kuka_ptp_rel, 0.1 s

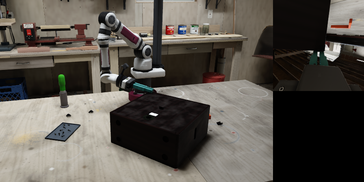R joints 62 47 135 36 94 -31, 262 -37 148, 57 80 -19, -81 58 -2, 6. Camera 1333 -389 553, -91 24 -34, 26 97 0

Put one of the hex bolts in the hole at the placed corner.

GRIP(20.0)
